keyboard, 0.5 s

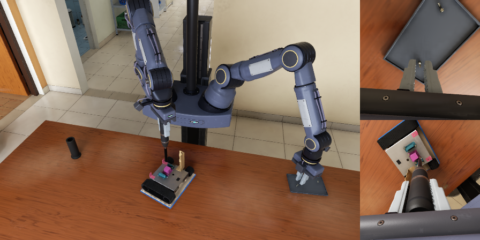R -69 647 747, 1 100 0, -51 0 86, 32. L 492 876 688, 0 100 0, 42 0 -91, 13. Base. Camera 915, -1 62 78, 100 1 0

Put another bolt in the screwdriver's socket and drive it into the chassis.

R> x32 L> a11 r1 s7 q7
